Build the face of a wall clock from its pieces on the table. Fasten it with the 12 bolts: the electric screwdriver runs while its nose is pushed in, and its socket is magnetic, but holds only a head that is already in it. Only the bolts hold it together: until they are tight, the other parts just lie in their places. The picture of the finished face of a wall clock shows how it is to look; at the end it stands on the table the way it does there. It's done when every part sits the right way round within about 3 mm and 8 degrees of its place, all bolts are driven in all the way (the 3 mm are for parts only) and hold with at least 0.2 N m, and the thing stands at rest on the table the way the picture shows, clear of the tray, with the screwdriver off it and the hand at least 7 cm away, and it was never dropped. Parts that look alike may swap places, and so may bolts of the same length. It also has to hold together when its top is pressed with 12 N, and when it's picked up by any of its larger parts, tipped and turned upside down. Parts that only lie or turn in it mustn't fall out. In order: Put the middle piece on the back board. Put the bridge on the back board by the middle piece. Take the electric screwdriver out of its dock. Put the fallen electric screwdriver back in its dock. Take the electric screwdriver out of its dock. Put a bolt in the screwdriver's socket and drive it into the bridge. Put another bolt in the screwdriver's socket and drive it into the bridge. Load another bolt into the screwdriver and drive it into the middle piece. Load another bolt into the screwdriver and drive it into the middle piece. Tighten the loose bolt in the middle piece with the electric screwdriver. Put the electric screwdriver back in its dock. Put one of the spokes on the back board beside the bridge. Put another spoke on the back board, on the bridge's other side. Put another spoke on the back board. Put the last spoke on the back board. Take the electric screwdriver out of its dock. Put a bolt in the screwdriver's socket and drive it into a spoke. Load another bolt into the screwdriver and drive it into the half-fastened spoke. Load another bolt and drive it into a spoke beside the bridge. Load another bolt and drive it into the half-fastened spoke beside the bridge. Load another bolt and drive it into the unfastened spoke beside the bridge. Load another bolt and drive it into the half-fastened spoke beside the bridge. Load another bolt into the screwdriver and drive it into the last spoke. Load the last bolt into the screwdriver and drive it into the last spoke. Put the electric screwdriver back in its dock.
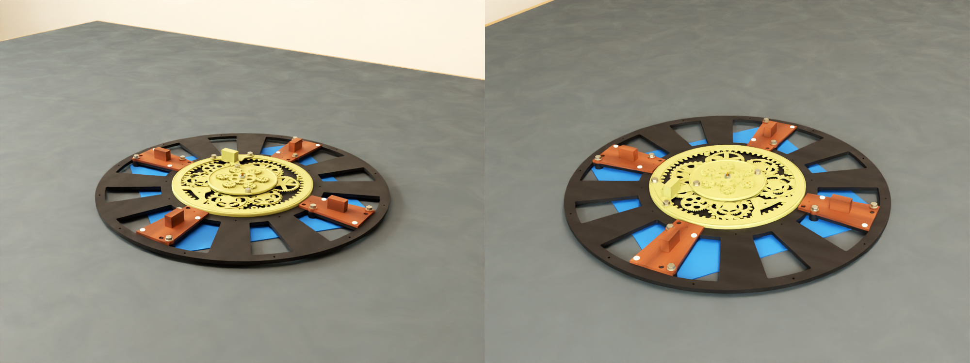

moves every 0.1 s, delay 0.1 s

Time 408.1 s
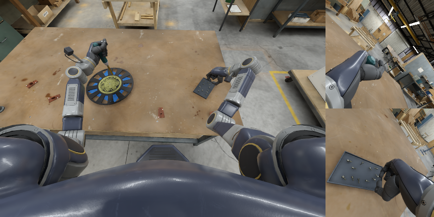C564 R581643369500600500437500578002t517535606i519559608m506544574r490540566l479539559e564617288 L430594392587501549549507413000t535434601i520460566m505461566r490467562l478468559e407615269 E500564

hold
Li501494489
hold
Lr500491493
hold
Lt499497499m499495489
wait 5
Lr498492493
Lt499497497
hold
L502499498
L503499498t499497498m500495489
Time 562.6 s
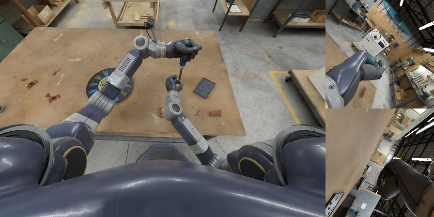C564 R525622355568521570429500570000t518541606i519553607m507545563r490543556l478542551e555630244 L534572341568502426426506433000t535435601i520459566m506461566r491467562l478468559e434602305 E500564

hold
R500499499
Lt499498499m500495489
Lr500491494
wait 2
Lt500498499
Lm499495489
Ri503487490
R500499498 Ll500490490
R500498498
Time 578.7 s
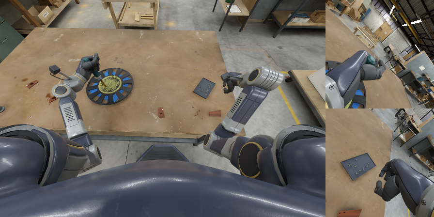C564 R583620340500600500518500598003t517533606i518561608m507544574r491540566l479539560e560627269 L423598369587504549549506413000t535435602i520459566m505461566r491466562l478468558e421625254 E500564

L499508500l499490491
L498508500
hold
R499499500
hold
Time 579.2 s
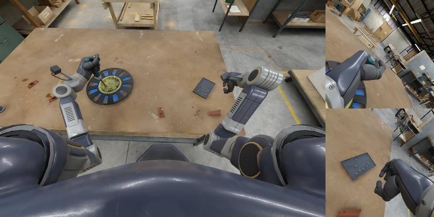C564 R583621340500600500518500598003t517533606i518561608m507544574r491540566l479539560e559627269 L423598369587505549549506413000t535435602i521459566m506461566r491466562l478468559e421625254 E500564

hold
hold
Lt499498499
hold
hold
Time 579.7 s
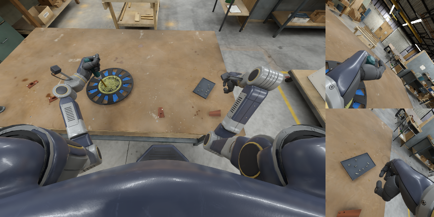C564 R583621340500600500518500598003t517533606i518561608m507544574r491540566l479539560e560627269 L423598369587505549549506413000t535435602i521459566m506461566r491466562l478468559e421625254 E500564

Ll500490491
Li500494490
Lr498491495
hold
Ll500491491
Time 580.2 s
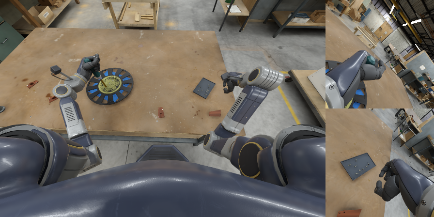C564 R583620340500600500518500598003t517533606i518561608m507544574r491540566l479539560e560627269 L423598369587505549549506413000t535435602i520459566m506461566r490466562l478467559e421626254 E500564

Ll500492491
Lr499492494
hold
Lt499498498
hold
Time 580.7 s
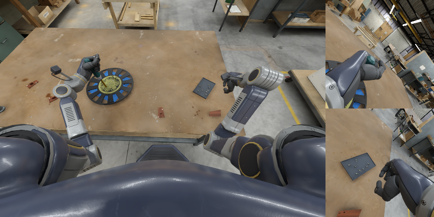C564 R583620340500600500518500598003t517533606i518561608m507544574r491540566l479539560e560627269 L423598369587504549549506413000t534435602i520459566m506461566r490466562l478468559e421626254 E500564

hold
hold
hold
hold
Lr500492494
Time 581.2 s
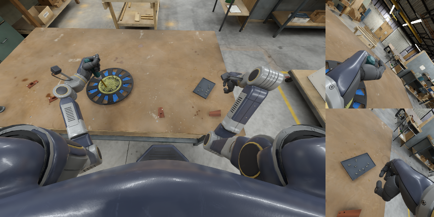C564 R583620340500600500518500598003t517533606i518561608m507544574r491540566l479539560e560627269 L423599369587504549549506413000t534434601i520459566m506461566r490466562l478468559e421626254 E500564

Lt500498499
hold
Li501495489
Lt499498499
hold
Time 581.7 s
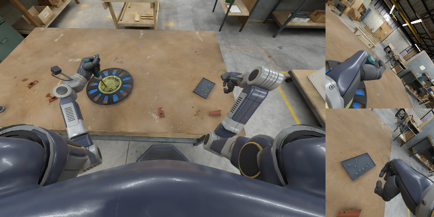C564 R583620340500600500518500598003t517533606i518561608m507544574r491540566l479539560e560627269 L423599369587504549549506413000t535435601i520459566m506461566r491466562l478468559e421626254 E500564

hold
hold
hold
Lr499492494
hold
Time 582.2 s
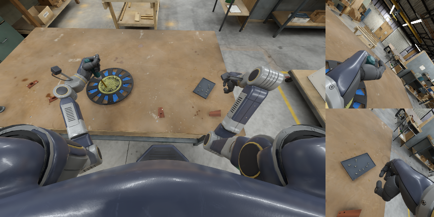C564 R583620340500600500518500598003t517533606i518561608m507544574r491540566l479539560e560627269 L423599369587504549549506413000t535435602i521459566m506461566r491466562l478468559e421626254 E500564

Ll500492492
Lr498492494
Lt500498499
hold
hold
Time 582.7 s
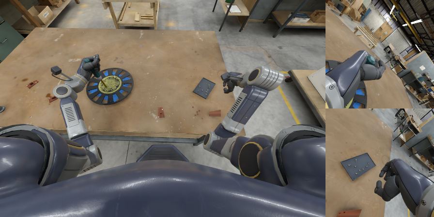C564 R583620340500600500518500598003t517533606i518561608m507544574r491540566l479539560e560627269 L423599369587504549549506413000t535435602i521459566m506461566r490466562l478468559e422626254 E500564

Lt499498499
hold
hold
Lr499491494
hold
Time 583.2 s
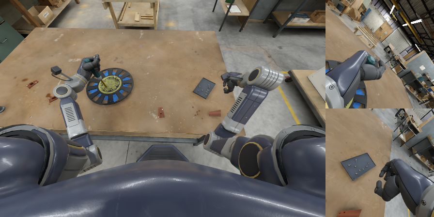C564 R583620340500600500518500598003t517533606i518561608m507544574r491540566l479539560e560627269 L423599369587504549549506413000t535435602i521459566m506461566r490466562l478468559e421626254 E500564

hold
Lt499497499
L499501499
L500499500499500499500e497500499
L503500506496500501500t499497498r500492494
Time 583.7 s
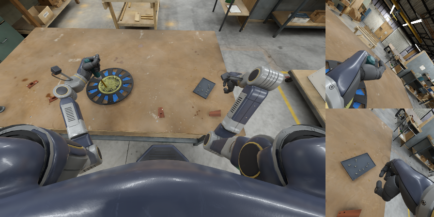C564 R583620340500600500518500598003t517533606i518561608m507544574r491540566l479539560e560627269 L423599369587504549549506413000t535435603i521459566m506461566r490466562l478468559e421626254 E500564

L507503512492500504500
L511506518488499507500t499497497
L514510522485499508500m499495488
L514512522484500509500
L514513521485500509500e477481522
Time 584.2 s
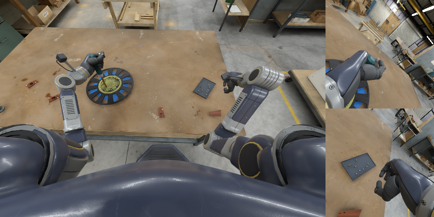C564 R584620340500600500518500598003t517533606i518561608m507544574r491540566l479539560e560627269 L429602378585524547549494413000t534434602i521459566m505461566r491466562l478468559e411619262 E500564

L512512517487499508500
L509508513489499506500r499491495
L506499507494500503500
L503491502
L501489499502499500500
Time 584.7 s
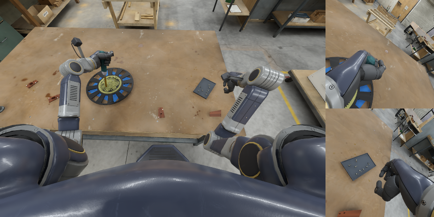C564 R584620339500600500518500598003t517533606i518561608m507544574r491540566l479539560e560627268 L433607385582541540550483415000t534434601i521459566m505461566r491466562l478468559e405613269 E500564

L500490498504499498500i500494489
L499489496508500495500m500495489r498492494
L498486495511500494500
L498483494514500492500
L498483494515500491500
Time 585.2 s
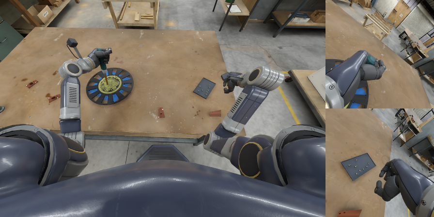C564 R584620339500600500518500598003t517533606i518561608m507544574r491540566l479539560e560627269 L433601384584530545550489414000t534434601i520459566m505461566r490466562l478468559e408616266 E500564

L497488494514500492500
L498493494513500493500
L499497495510500494500
L499498497506500497500r500492494
L499498498502500499500m501495489
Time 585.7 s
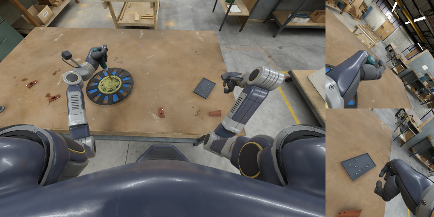C564 R584620340500600500518500598003t517533606i518561608m507544574r491540566l479539560e560627269 L432595382587505550549503413000t534434601i520459566m505461566r490466562l478468559e416622262 E500564

Lt500498499
hold
hold
L501499499t499498499i501494489
Lm500495489
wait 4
Lm499495489
Lt499498498
hold
hold
hold
Lr499492494
hold
hold
Lm500495489
hold
Lt500498499
Lr499491495
hold
hold
Lt499498499
